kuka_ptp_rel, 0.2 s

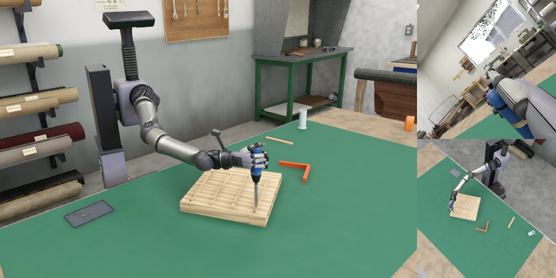R joints 131 112 62 43 2 -29 -16, 290 -802 238, 99 0 12, -1 -100 3, 0, tips 56 79 67, 18 47 79, 4 41 76, -11 46 75. Torso joints 677. Base. Camera -246 -1597 654, 37 86 -37, 91 -41 -4

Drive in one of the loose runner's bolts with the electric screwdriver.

PTP_REL {A1 -0.05, A2 0.03, A3 0.07, A4 0.07, A5 -0.01, A6 0.03, A7 0.00}
GRIP(0.6)
SET_middle({middle_x 0.0, middle_y -0.7, middle_z -1.5})
SET_ring({ring_x 0.5, ring_y -1.2, ring_z -0.9})
